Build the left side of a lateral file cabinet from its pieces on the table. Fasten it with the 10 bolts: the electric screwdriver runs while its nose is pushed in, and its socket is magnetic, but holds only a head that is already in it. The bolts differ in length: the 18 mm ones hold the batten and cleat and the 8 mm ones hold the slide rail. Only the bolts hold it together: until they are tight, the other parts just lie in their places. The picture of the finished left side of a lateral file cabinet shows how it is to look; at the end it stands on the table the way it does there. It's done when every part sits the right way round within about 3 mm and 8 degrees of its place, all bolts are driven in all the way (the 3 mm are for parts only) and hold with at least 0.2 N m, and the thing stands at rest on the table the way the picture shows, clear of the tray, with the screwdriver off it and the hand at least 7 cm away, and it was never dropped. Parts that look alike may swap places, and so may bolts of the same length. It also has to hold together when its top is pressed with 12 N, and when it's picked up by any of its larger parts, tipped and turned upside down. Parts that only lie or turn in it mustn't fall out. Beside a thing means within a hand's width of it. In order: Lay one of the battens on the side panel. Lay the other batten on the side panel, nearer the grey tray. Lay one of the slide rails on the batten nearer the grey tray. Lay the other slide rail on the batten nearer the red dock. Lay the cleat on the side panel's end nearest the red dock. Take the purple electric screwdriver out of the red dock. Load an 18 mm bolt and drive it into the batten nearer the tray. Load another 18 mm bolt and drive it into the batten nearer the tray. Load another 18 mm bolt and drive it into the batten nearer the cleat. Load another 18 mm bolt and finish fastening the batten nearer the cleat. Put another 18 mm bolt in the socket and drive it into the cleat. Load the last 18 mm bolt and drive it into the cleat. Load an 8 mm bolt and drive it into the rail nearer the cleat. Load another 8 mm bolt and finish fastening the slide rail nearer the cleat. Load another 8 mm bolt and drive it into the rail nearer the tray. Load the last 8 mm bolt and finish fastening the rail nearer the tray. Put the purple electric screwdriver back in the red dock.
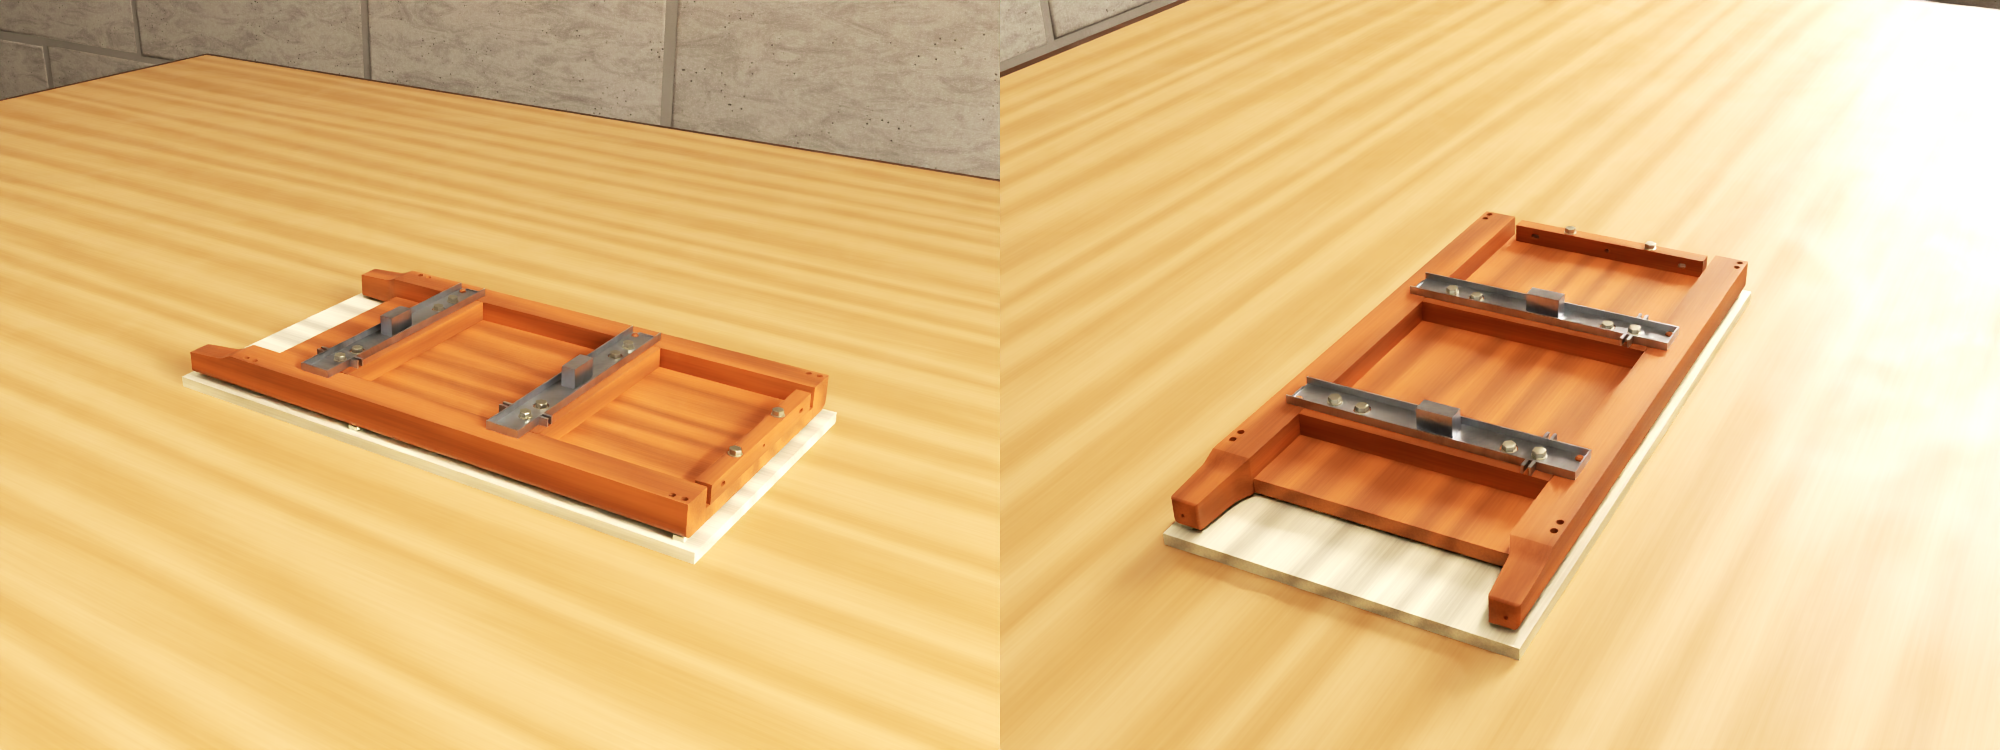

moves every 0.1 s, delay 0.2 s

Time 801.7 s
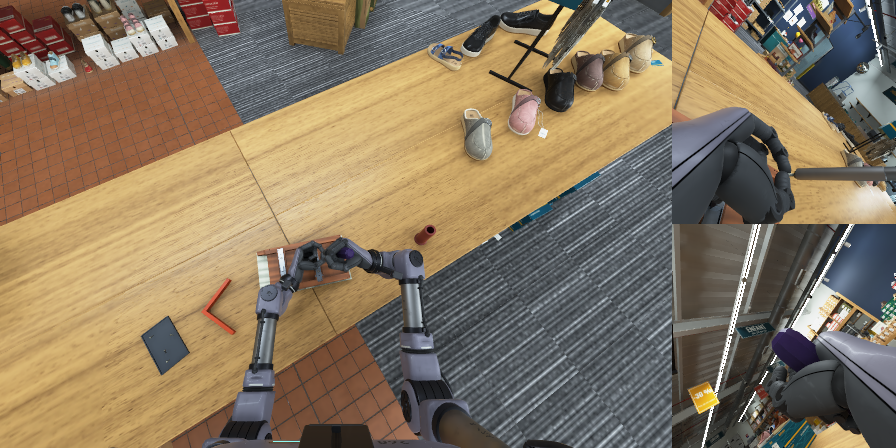C569 R490651279417481448462452579000t535564603i521539566m505538566r489534562l474531559e546655207 L490699301594514532534482407000t515459608i521449609m505456567r488459559l473461554e453653189 E500569

Ri499506493m502509491r501508491l500509487 L500499501498506502500
Ri499506493m502509491r501508491l500509487 L500501501498506502500
Ri499506493m502509491r501508492l500509488 L500499501499506501500
Ri499506493m502509492r501508492l500509488 L501498501499506501500
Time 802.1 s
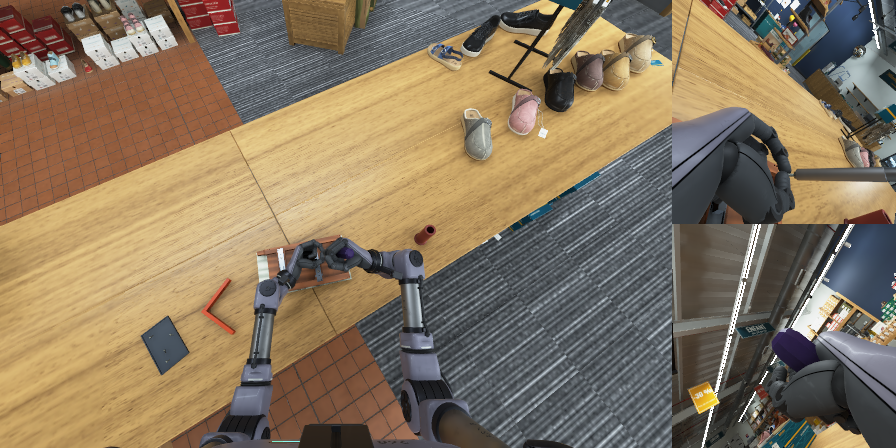C569 R492649278417481448462452579000t535564603i521539566m505538566r489534562l474531559e547653207 L492698301596517522525480405000t515459608i521449609m505456567r488459559l473461554e453652192 E500569

Ri499506493m502509492r501508492l500509488 L500499501498506502500
Ri499506493m502509492r501508492l500509488 L500500501498505502500
Ri499506493m502509491r501508492l500509488 L500500501498505502500
Ri499506493m502509491r501508492l500509488 L500499500498506502500
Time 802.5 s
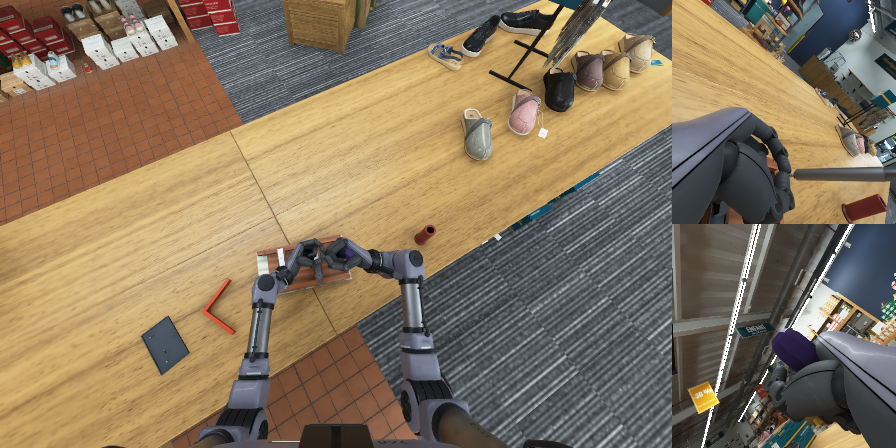C568 R490651279417481448462452579000t535564603i521539566m505538566r489534562l474531559e546655207 L490699301597520513518479404000t515459608i521449609m505456567r488459559l473461554e451654195 E500569

Ri499506493m502509491r501508492l500509488 L500499501498506502500
Ri499506493m502509492r501508492l500509488 L500500502498506501500
Ri499506493m502509492r501508492l500509488 L500500501498506501500
Ri499507493m502509492r501508492l500509488 L500499500498506502500
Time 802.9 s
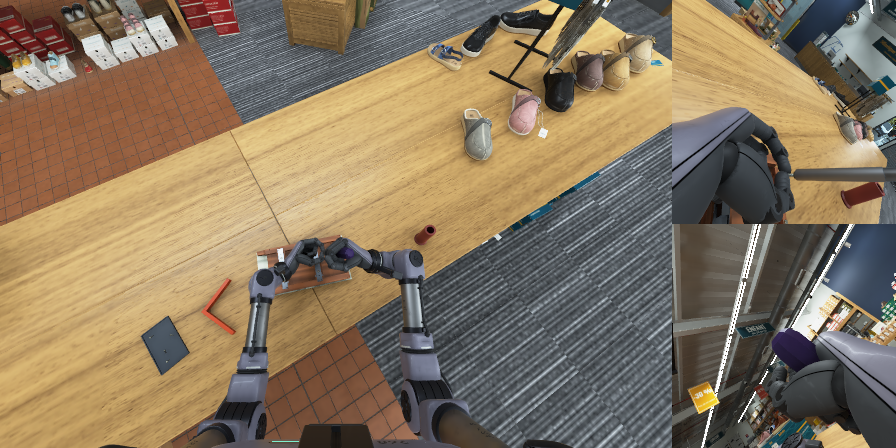C568 R490651279417481448462452579000t535564603i521539566m505538566r489534562l474531559e546655207 L490699301597523505510476403000t515459608i521449609m505456567r488459559l473461554e449655197 E500569

Ri499506493m502509491r501508492l500509488 L500500500498506502500
Ri499506493m502509491r501508492l500509488 L500500501498506502500
Ri499506493m502509491r501508492l500509488 L500499501499506502500
Ri499507493m502509492r501508492l500509488 L500498500499506502500
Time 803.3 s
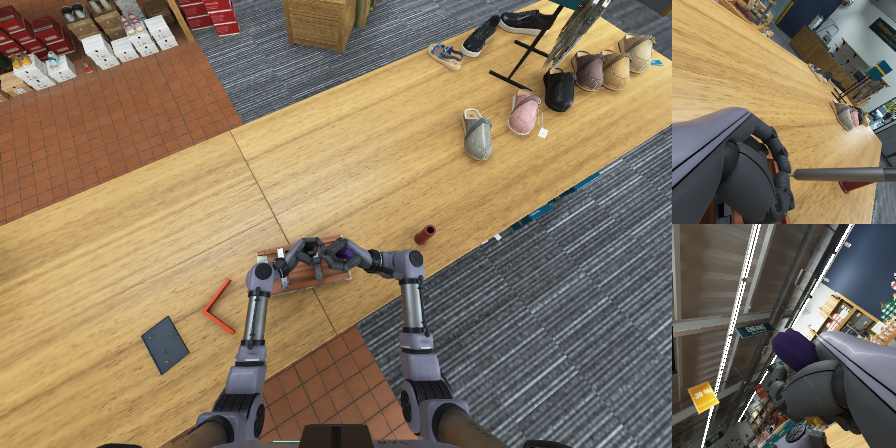C569 R490651279417481448462452579000t535564603i521539566m505538566r489534562l474531559e546655207 L490699300597525495502473404000t515459608i521449609m505456567r488459559l473461554e448655201 E500569

Ri499506493m502509492r501508492l500509488 L500500500498506502500
Ri499506493m502509492r501508492l500509488 L500501501498505501500
Ri499506493m502509491r501508492l500509488 L500499501498505501500
Ri499507493m502509491r501508492l500509488 L500498501498506502500
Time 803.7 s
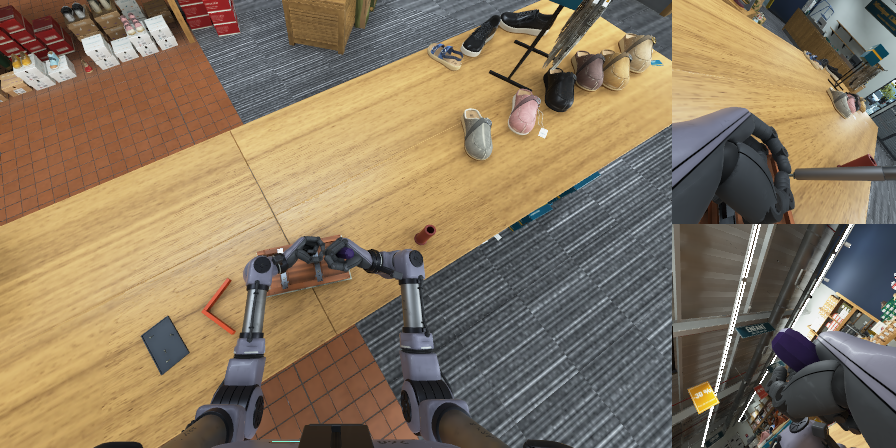C569 R492649278416481448462452579000t535564603i521539566m505538566r489534562l474531559e547653206 L492698300595527485494471404000t515459608i521449609m505456567r488459559l473461554e448654205 E500569

Ri499506493m502509491r501508492l500509488 L500499502498506502500
Ri499506493m502509491r501508492l500509488 L500501502498506502500
Ri499506493m502509492r501508492l500509488 L500500501498506502500
Ri499507493m502509492r501508492l500509488 L501499500498506502500
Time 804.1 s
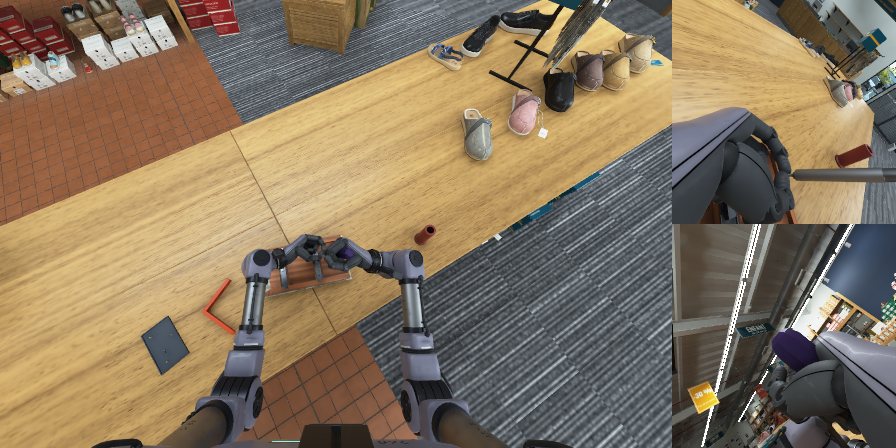C568 R490651279417481448462452579000t535564603i521539566m505538566r489534562l474531559e546655207 L490699300593529477487468406000t515459608i521449609m505456567r488459559l473461554e446655209 E500569

Ri499507493m502509492r501508492l500509488 L501500500499506502500
Ri499506493m502509491r501508492l500509488 L501500501499506501500
Ri499506493m502509491r501508492l500509488 L500499501498506501500
Ri499506493m502509491r501508492l500509488 L500498501498505502500
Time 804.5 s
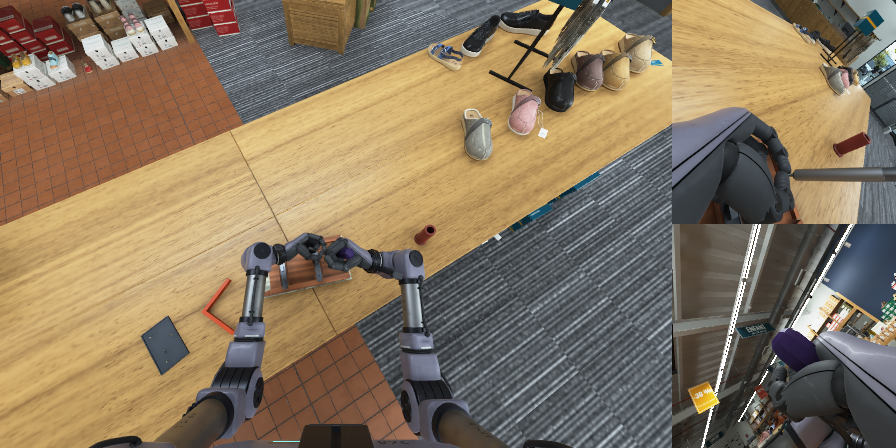C569 R490651279417481448462452579000t535564603i521539566m505538566r489534562l474531559e546655207 L490699300590531469480465408000t515459608i521449609m505456567r488459559l473461554e446655213 E500569

Ri499506493m502509491r501508492l500509488 L500500500498505502500
Ri499506493m502509492r501508492l500509488 L500501500498506502500
Ri499507493m502509492r501508492l500509488 L500499501498506502500
Ri499507493m502509492r501508492l500509488 L500498501498506502500
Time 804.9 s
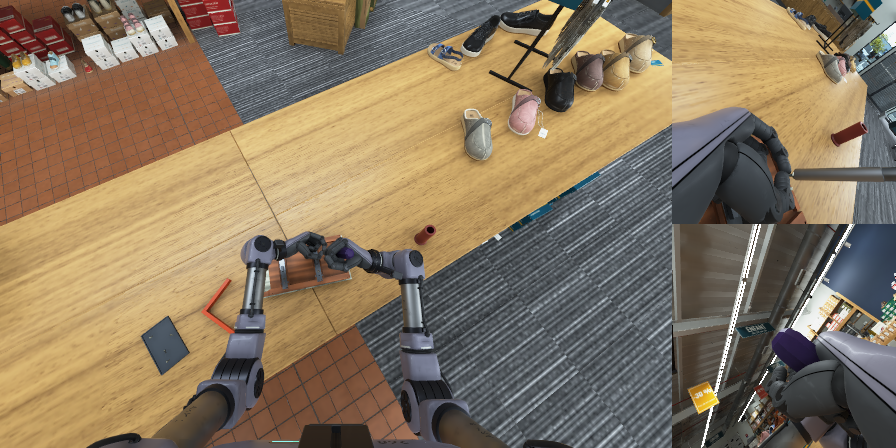C568 R490651279417481448462452579000t535564603i521539566m505538566r489534562l474531559e546655207 L490699300586532460473462411000t515459608i521449609m505456567r488459559l473461554e446654218 E500569

Ri499506493m502509491r501508492l500509488 L500500501498506502500
Ri499506493m502509491r501508492l500509488 L500501501499506502500t502497499
Ri499506493m502509491r501508492l500509488 L500500501499506502500
Ri499506493m502509491r501508492l500509488 L501498500498506501500
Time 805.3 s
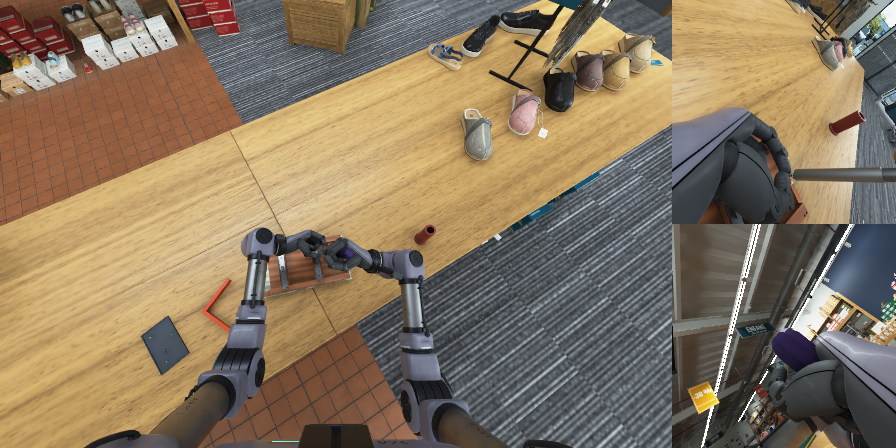C568 R490651279417481448462452579000t535564603i521539566m505538566r489534562l474531559e546655207 L489699300581533452467459415000t515459608i521449609m505456567r488459559l473461554e446653223 E500569

Ri499506493m502509492r501508492l500509488 L500500500498506501500
Ri499506493m502509492r501508492l500510488 L500501501498506502500
Ri499507493m502509492r501508492l500510488 L500500500498506502500
Ri499506493m502509491r501508492l500510488 L501498500498506502500
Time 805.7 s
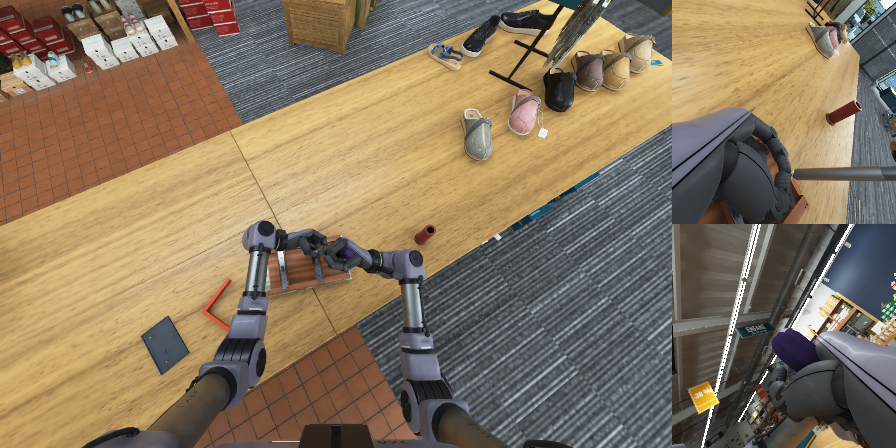C568 R490651279417481448462452579000t535564603i521539566m505538566r489534562l474531559e546655207 L489699299576533444460456420000t515459608i521449609m505456567r488459559l473461554e447652228 E500569

Ri499506493m502509491r501508492l500509488 L501500501498506502500
Ri499506493m502509491r501508492l500510488 L500500502499506502500
Ri499506493m502509491r501508492l500510488 L500499501499505502500
Ri499507493m502509491r501508492l500510488 L501498500498505502500
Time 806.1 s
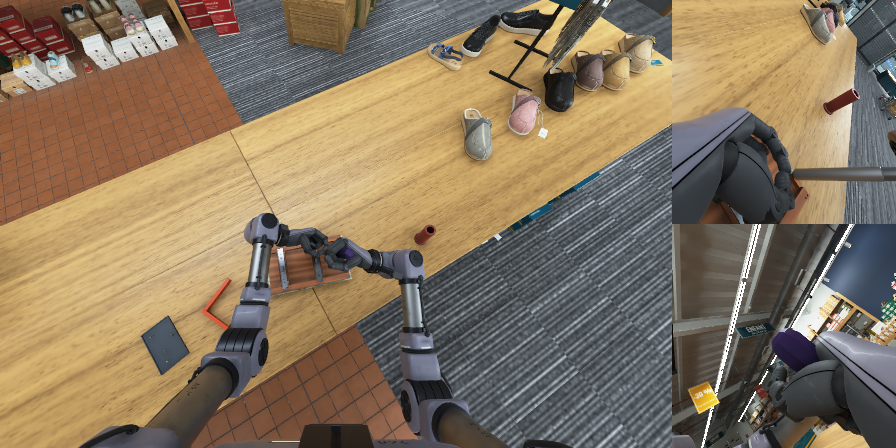C569 R490651279417481448462452579000t535564603i521539566m505538566r489534562l474531559e546655207 L489699300570533436454452425000t515459608i521449609m505456567r488459559l473461554e448651233 E500569

Ri499506493m502509492r501508492l500510488 L501500500498506501500
Ri499506493m502509492r501508492l500510488 L501501501498506501500
Ri499506493m502509492r501508492l500510488 L500500500498506502500
Ri499506493m502509491r501508492l500510488 L500498500498506502500
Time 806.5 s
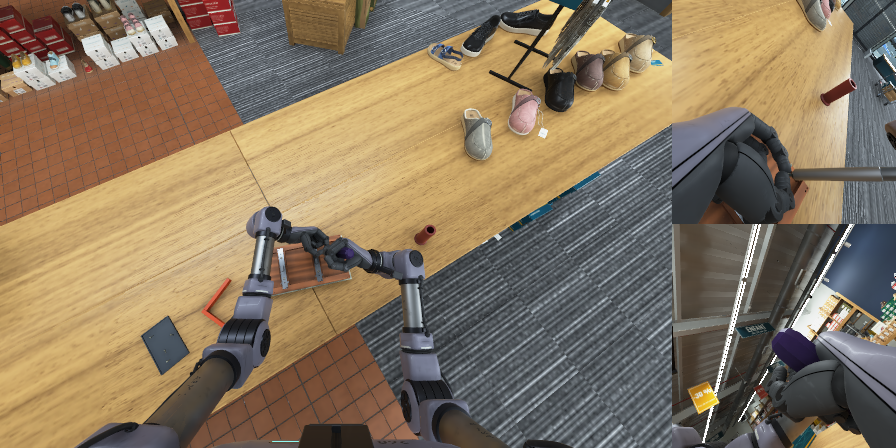C569 R492649278416481449462452579000t535564603i521539566m505538566r489534562l474531559e547653206 L491698299563533430449449431000t515459608i521449609m505456567r488459559l473461554e451647238 E500569

Ri499506493m502509491r501508492l500510488 L500500501498506502500
Ri499506493m502509491r501508492l500510488 L500501502499506502500
Ri499507493m502509491r501508492l500510489 L501500501499506502500
Ri499507493m502509492r501508492l500510489 L501498500498505502500
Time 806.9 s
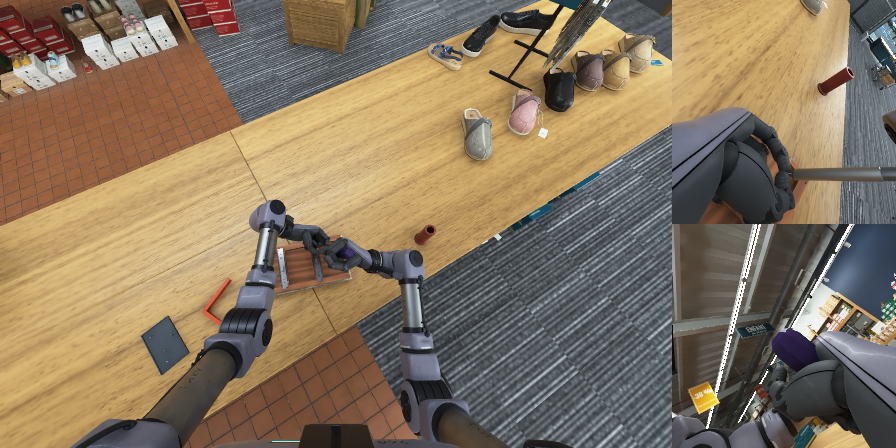C569 R490651279417480448462452579000t535564603i521539566m505538566r489534562l474531559e546655207 L489699299556533424445446436000t515459608i521449609m505456567r488459559l473461554e450646243 E500569

Ri499506493m502509492r501508492l500509488 L500500500499503501500
Ri499506493m502509491r501508492l500509488 L499503501
Ri499506493m502509491r501508492l500509488 L499504501
Ri499506493m502509491r501508492l500509488 L499502502
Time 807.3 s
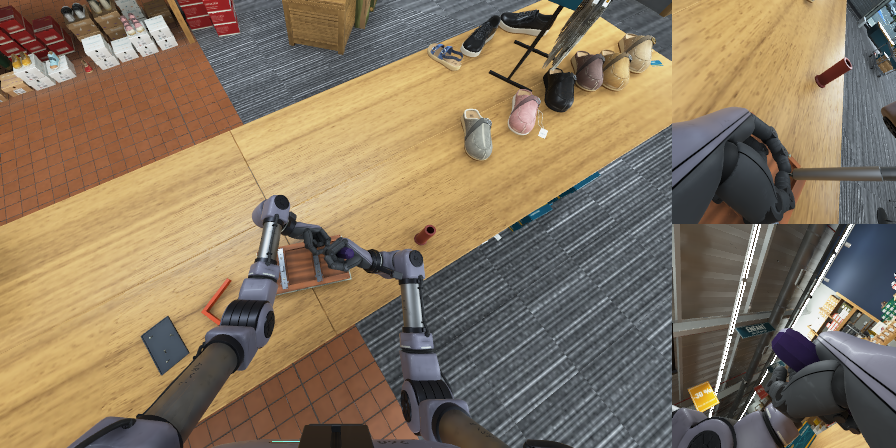C568 R490651279417481448462452579000t535564603i521539566m505538566r489534562l474531559e546655207 L489699299551532420442444441000t515459608i521449609m505456567r488459559l473461554e452644247 E500569

Ri499506493m502509491r501508492l500509488
Ri499506493m502509491r501508492l500509488
Ri499506493m502509491r501508492l500509488
Ri499506493m502509491r501508492l500509488
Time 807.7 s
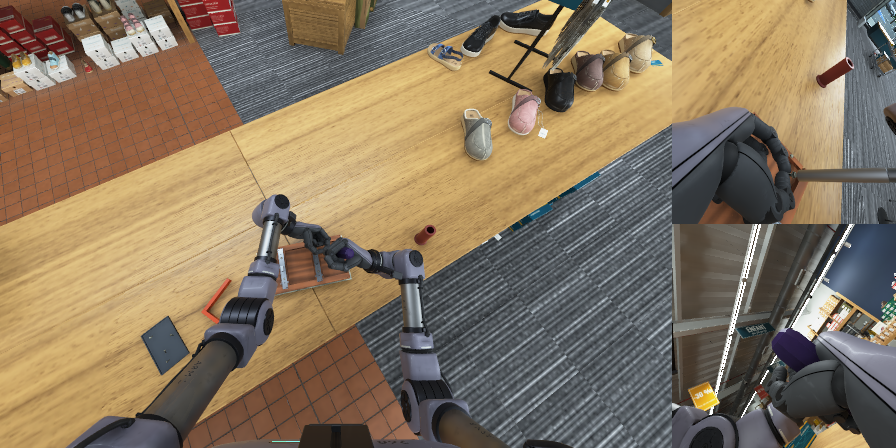C568 R490651279417480448462452579000t535564603i521539566m505538566r489534562l474531559e546655207 L489700300551532420442444441000t515459608i521449609m505456567r488459559l473461554e451643248 E500569

Ri499506493m502509491r501508492l500509488
Ri499506493m502509491r501508492l500509488
Ri499506493m502509491r501508492l500509488
Ri499506493m502509491r501508492l500509488
Ri499506493m502509491r501508492l500509488
Ri499506493m502509491r501508492l500509488
Ri499506493m502509491r501508492l500509488 L500500500501496499500
Ri499506493m502509491r501508492l500509488 L499500499504490497500
Ri499506493m502509491r501508492l500509488 L498500498505486496500
Ri499506493m502509491r501508492l500509488 L498500498505484495500
Ri499506493m502509491r501508492l500509487 L498500499505484495500
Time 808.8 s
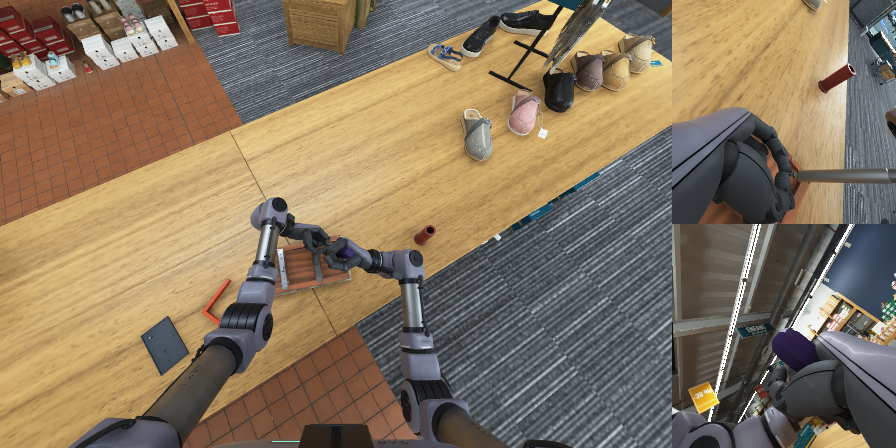C568 R490651279417481448462452579000t535564603i521539566m505538566r489534562l474531559e546655207 L489700300557534425446447435000t515459608i521449609m505456567r488459559l473461554e450646244 E500569

Ri499506493m502509491r501508492l500509487 L498500499506484495500
Ri499506493m502509491r501508492l500509488 L499500498506483494500
Ri499506493m502509491r501508492l500509488 L499500498505484494500
Ri499506493m502509491r501508492l500509488 L499500498505484495500
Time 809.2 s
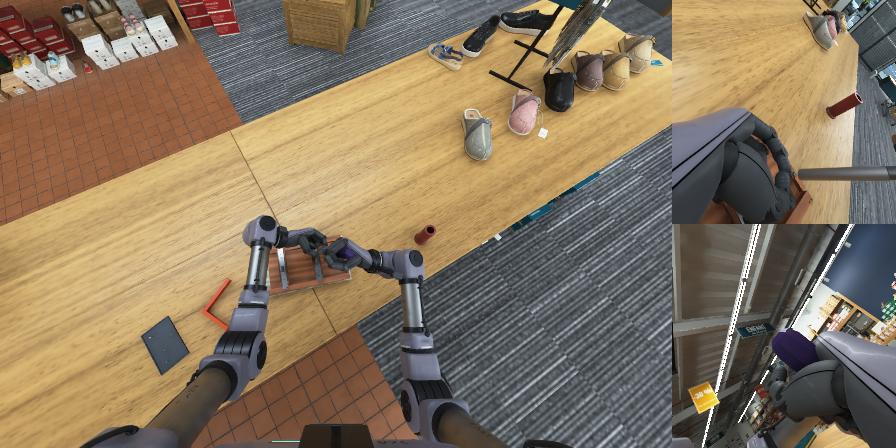C568 R490651279417481448462452579000t535564603i521539566m505538566r489534562l474531559e546655207 L489700300575535443459456420000t515459608i521449609m505456567r488459559l473461554e447652229 E500569

Ri499506493m502509491r501508492l500509488 L499500499506484495500
Ri499506493m502509491r501508492l500509488 L499500498506484495500
Ri499506493m502509491r501508492l500509488 L499500498505484494500
Ri499506493m502509491r501508492l500509488 L500500498505484494500
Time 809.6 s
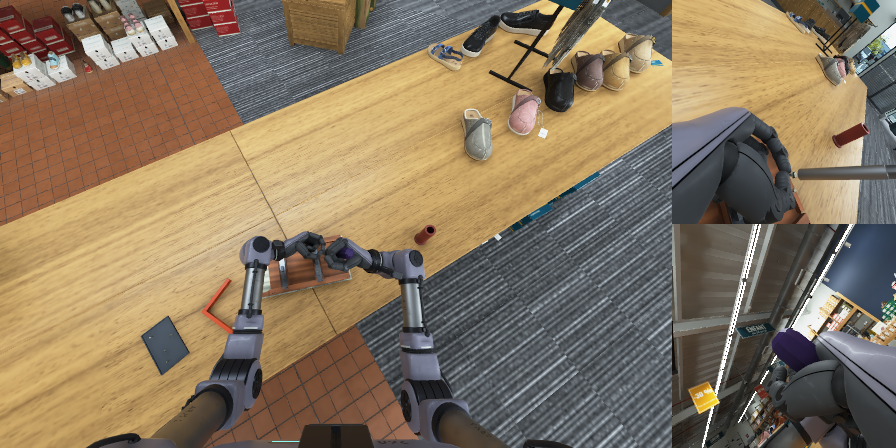C568 R490651279417481448462452579000t535564603i521539566m505538566r489534562l474531559e546655207 L489700300588532465477466409000t515459608i521449609m505456567r488459559l473461554e445655216 E500569

Ri499506493m502509491r501508492l500509488 L500501498506484495500
Ri499506493m502509491r501508492l500509488 L500501498506484495500
Ri499506493m502509492r501508492l500509488 L500501498505484495500
Ri499506493m502509492r501508492l500509488 L500501498505484495500
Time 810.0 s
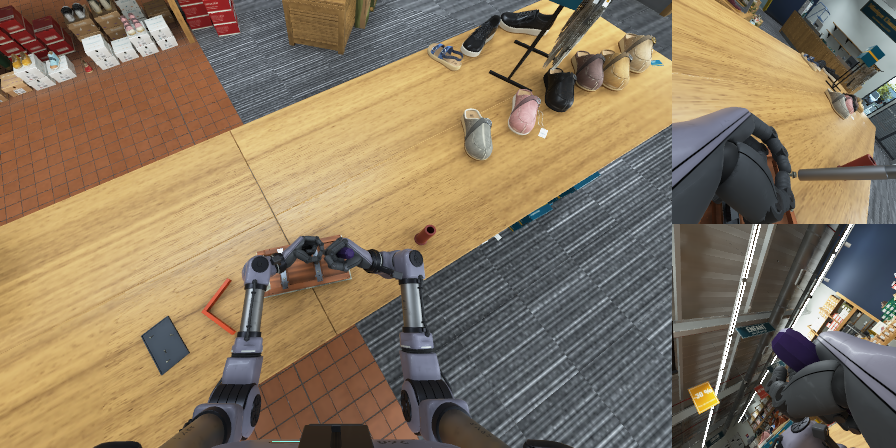C568 R490651279417481448462452579000t535564603i521539566m505538566r489534562l474531559e546655207 L489700301596527490497475403000t515459608i521449609m505456567r488459559l473461554e446655204 E500569

Ri499506493m502509492r501508492l500509488 L501501498506484495500
Ri499506493m502509491r501508492l500509488 L501501498506483495500
Ri499506493m502509491r501508492l500509488 L501500498505484495500
Ri499506493m502509491r501508491l500509488 L500500499504488496500
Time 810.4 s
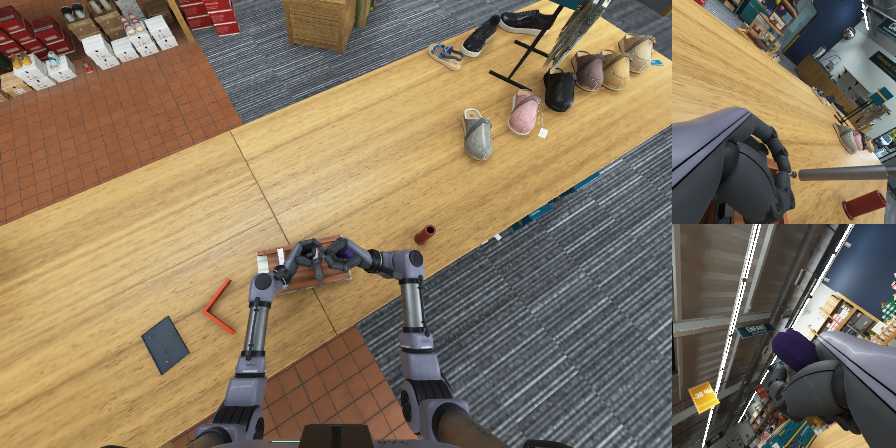C568 R490651279417481448462452579000t535564603i521539566m505538566r489534562l474531559e546655207 L489700301597519515519482403000t515459608i521449609m505456567r488459559l473461554e449655195 E500569

Ri499506493m502509491r501508491l500509488 L500501500502494498500
Ri499506493m502509491r501508492l500509488
Ri499506493m502509492r501508492l500509488
Ri499506493m502509492r501508492l500509488
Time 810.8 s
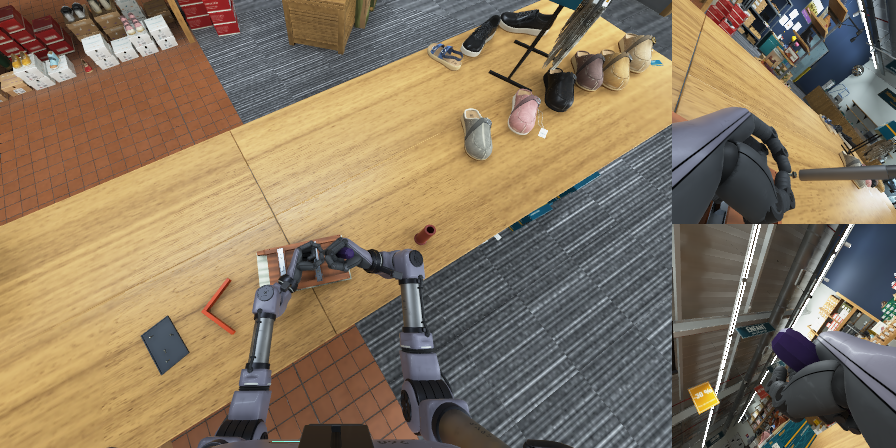C569 R492649278417480448462452579000t535564603i521539566m505538566r489534562l474531559e547653207 L491698301594513532534486407000t515459608i521449609m505456567r488459559l473461554e453652190 E500569

Ri499506493m502509492r501508492l500509488
Ri499506493m502509491r501508492l500509488
Ri499506493m502509491r501508492l500509488
Ri499506493m502509491r501508492l500509488
Ri499506493m502509491r501508492l500509488
Ri499506493m502509491r501508492l500509488
Ri499506493m502509492r501508492l500509488
Ri499506493m502509492r501508492l500509488
Ri499506493m502509492r501508492l500509488
Ri499506493m502509491r501508492l500509488
Ri499506493m502509491r501508492l500509488
Ri499506493m502509491r501508492l500509488
Ri499506493m502509491r501508492l500509488
Ri499506493m502509492r501508492l500509488
Ri499506493m502509492r501508492l500509488
Ri499506493m502509492r501508492l500509488
Ri499506493m502509491r501508492l500509488
Ri499506493m502509491r501508492l500509488
Ri499506493m502509491r501508492l500509488
Ri499506493m502509491r501508492l500509488
Ri499506493m502509491r501508492l500509488
Ri499506493m502509492r501508492l500509488
Ri499506493m502509492r501508492l500509488
Ri499506493m502509492r501508492l500509488
Ri499506493m502509491r501508492l500509488
Ri499506493m502509491r501508492l500509488 Lt501497498
Ri499506493m502509491r501508492l500509488
Ri499506493m502509491r501508492l500509488
Ri499506493m502509491r501508492l500509488
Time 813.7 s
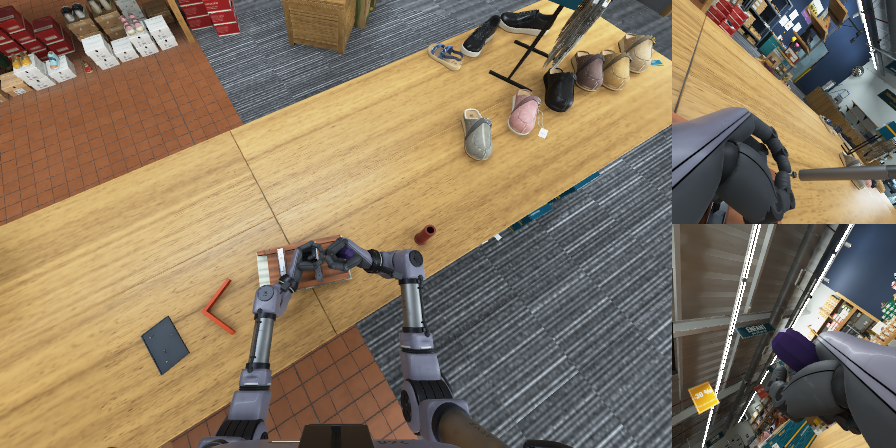C568 R490651279417480448462452579000t535564603i521539566m505538566r489534562l474531559e546655207 L489700301593513533535486407000t515459608i521449609m505456567r488459559l473461554e451654190 E500569

Ri499506493m502509492r501508492l500509488
Ri499506493m502509492r501508492l500509488 L501502501
Ri499506493m502509492r501508492l500509488
Ri499506493m502509491r501508492l500509488 L501499501
Ri499506493m502509491r501508492l500509488
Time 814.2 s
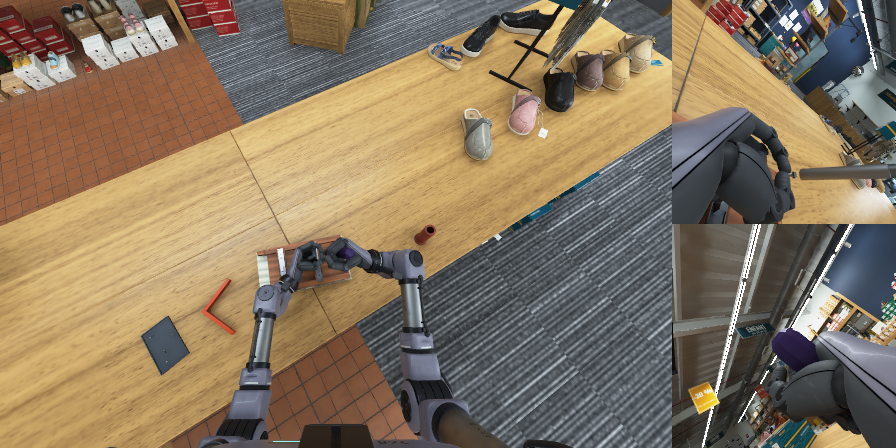C569 R490651279417480448462452579000t535564603i521539566m505538566r489534562l474531559e546655207 L489700301593513533535486407000t515459608i521449609m505456567r488459559l473461554e451654190 E500569

Ri499506493m502509491r501508492l500509488
Ri499506493m502509491r501508492l500509488
Ri499506493m502509491r501508492l500509488
Ri499506493m502509492r501508492l500509488
Ri499506493m502509492r501508492l500509488
Ri499506493m502509492r501508492l500509488
Ri499506493m502509491r501508492l500509488 L500499500
Ri499506493m502509491r501508492l500509488 L500498499
Ri499506493m502509491r501508492l500509488 L501498499
Ri499506493m502509491r501508492l500509488 L501498499
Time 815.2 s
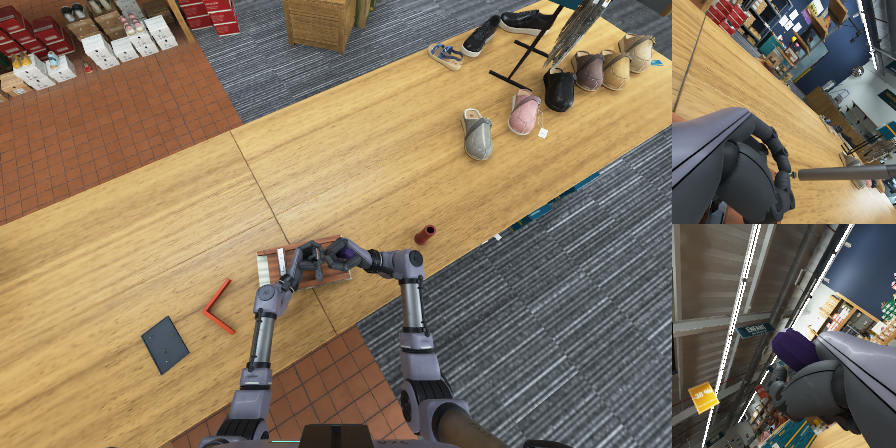C568 R490651279417480448462452579000t535564603i521539566m505538566r489534562l474531559e546655207 L489700301593513533535486407000t515459608i521449609m505456567r488459559l473461554e452654190 E500569

Ri499506493m502509491r501508492l500509488 L501498499
Ri499506493m502509492r501508492l500509488 L501498499
Ri499506493m502509492r501508492l500509488 L501499500499500501500
Ri499506493m502509492r501508492l500509488 L500501501499503501500
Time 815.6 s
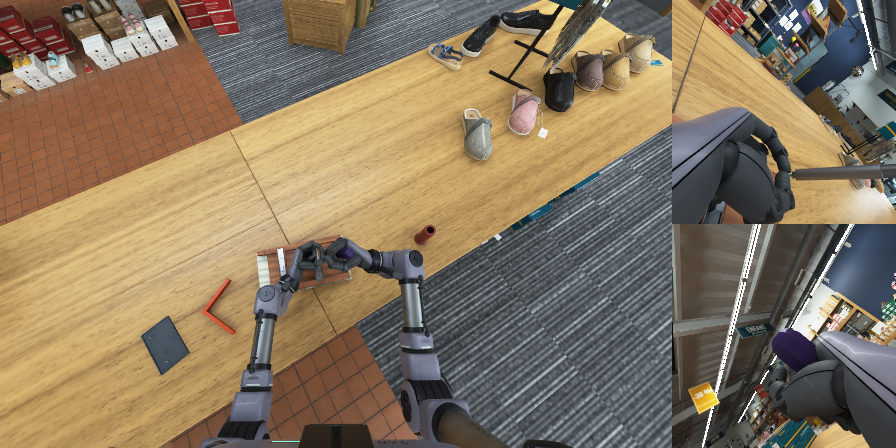C568 R490651279417480448462452579000t535564603i521539566m505538566r489534562l474531559e546655207 L489699301593513533535486407000t515459608i521449609m505456567r488459559l473461554e452653189 E500569

Ri499506493m502509491r501508492l500509488 L500501501499505501500
Ri499506493m502509491r501508492l500509488 L499499501498506502500
Ri499506493m502509491r501508492l500509488 L500498501498506502500
Ri499506493m502509491r501508492l500509488 L499500501498505502500
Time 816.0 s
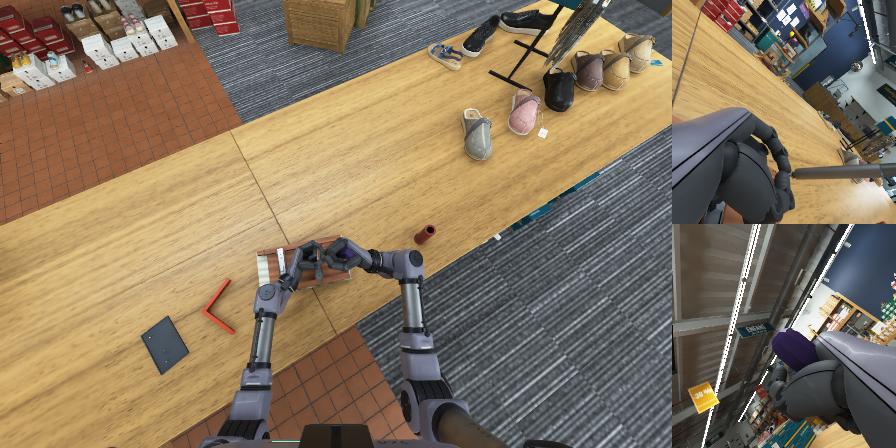C569 R492649278417481448462452579000t535564603i521539566m505538566r489534562l474531559e547653207 L492697300595514529531486406000t515459608i521449609m505456567r488459559l473461554e453652190 E500569

Ri499506493m502509491r501508492l500509488 L499501501498506502500
Ri499506493m502509492r501508492l500509488 L500499500498506502500
Ri499506493m502509492r501508492l500509488 L500497501498506501500
Ri499506493m502509492r501508492l500509488 L500499501498506501500
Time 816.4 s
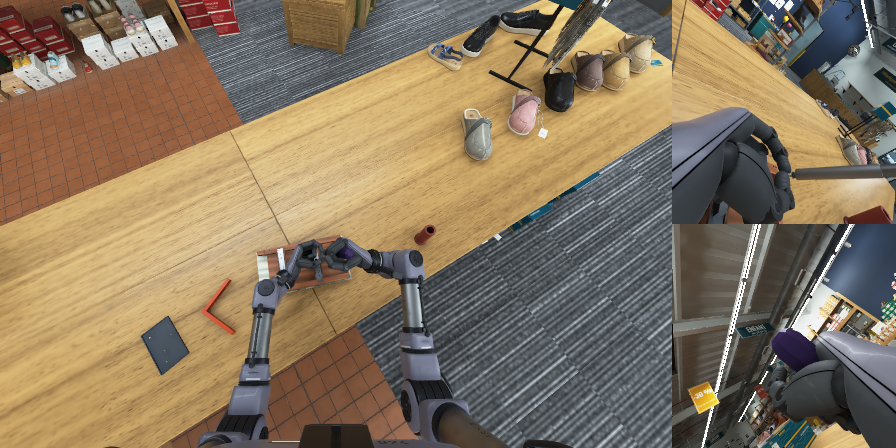C568 R490651279417481448462452579000t535564603i521539566m505538566r489534562l474531559e546655207 L489699300596518520523483404000t515459608i521449609m505456567r488459559l473461554e451654192 E500569

Ri499506493m502509491r501508492l500509488 L500501501499506502500
Ri499506493m502509491r501508492l500509488 L500500500499505502500
Ri499506493m502509491r501508492l500509488 L500499501498505502500
Ri499506493m502509491r501508492l500509488 L500500502498506502500
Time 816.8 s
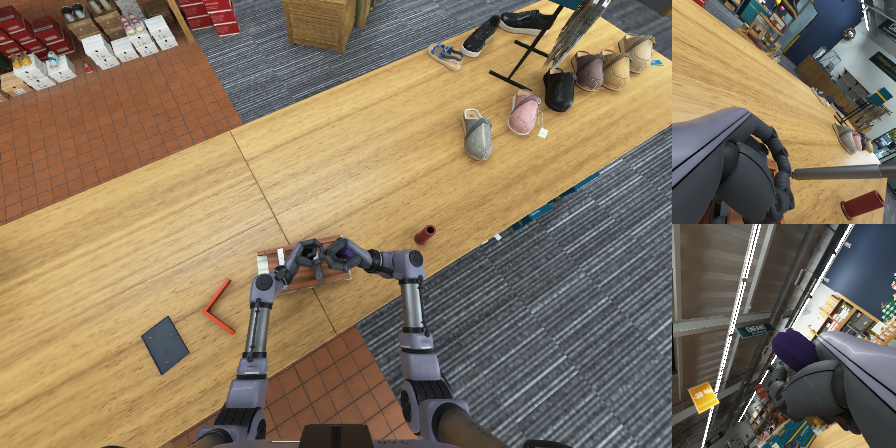C568 R490651279417481448462452579000t535564603i521539566m505538566r489534562l474531559e546655207 L489699300597521511515481403000t515459608i521449609m505456567r488459559l473461554e449655195 E500569

Ri499506493m502509491r501508492l500510488 L500501502498506502500
Ri499506493m502509492r501508492l500510488 L500500500498506502500
Ri499506493m502509492r501508492l500509488 L501498500498506502500
Ri499506493m502509492r501508492l500509488 L500499501498506501500
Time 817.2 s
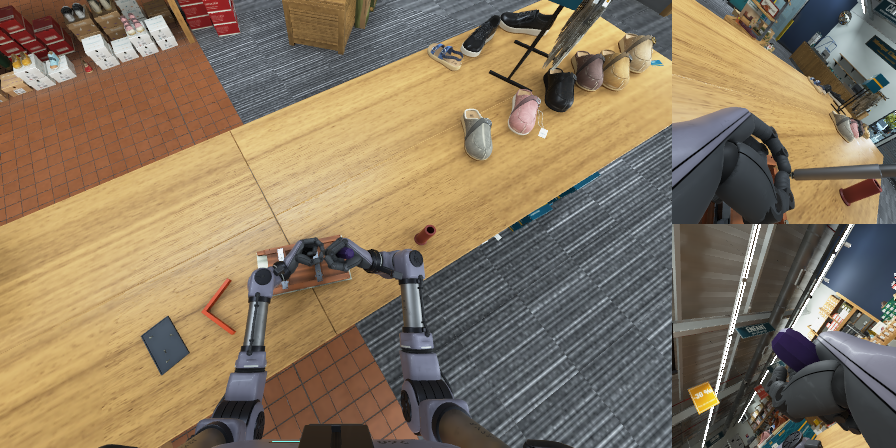C568 R490651279417480448462452579000t535564603i521539566m505538566r489534562l474531559e546655207 L489699300597524503508479403000t515459608i521449609m505456567r488459559l473461554e448655198 E500569

Ri499506493m502509491r501508492l500510488 L500501501498506501500
Ri499506493m502509491r501508492l500510488 L500499501498506502500
Ri499506493m502509491r501508492l500510488 L500498501498505502500
Ri499506493m502509491r501508492l500509488 L500500501498506502500
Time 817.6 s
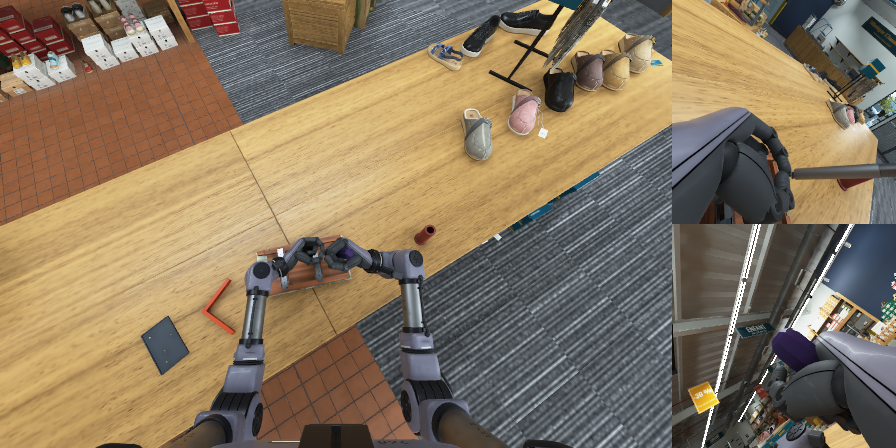C568 R490651279417481448462452579000t535564603i521539566m505538566r489534562l474531559e546655207 L490699300596526493500476403000t515459608i521449609m505456567r488459559l473461554e447655202 E500569

Ri499506493m502509491r501508492l500509488 L499501501499506502500
Ri499506493m502509491r501508492l500510488 L499499501499506502500
Ri499506493m502509492r501508492l500510488 L500499500498506502500
Ri499506493m502509492r501508492l500510488 L500500501498506501500
